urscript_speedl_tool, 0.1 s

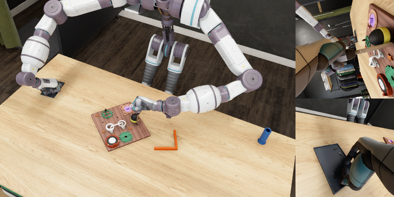R -541 1387 1343, -1 99 17, 92 -5 39, 3, tips 24 41 133, 27 75 135, 8 54 93. L -42 1229 1053, -83 34 -45, 52 15 -84, 0, tips 84 -118 98, 31 -42 81, 7 -44 71. Base. Camera 2149, 4 72 69, 100 -5 0

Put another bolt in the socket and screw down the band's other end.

speedl(in_tool([0.000, 0.000, 0.000, 0.00, 0.00, 0.00]), a=5) # right
rq_move(253) # right
set_thumb([0.000, 0.033, -0.005]) # right
set_index([-0.002, -0.027, 0.000]) # right
set_middle([0.000, 0.000, 0.000]) # right
speedl(in_tool([0.000, 0.000, 0.000, 0.00, 0.00, 0.00]), a=5) # left
rq_move(255) # left
set_thumb([0.000, 0.000, 0.000]) # left
set_index([0.000, 0.000, 0.000]) # left
set_middle([0.000, 0.000, 0.000]) # left
set_base([0.000, 0.000, 0.00])
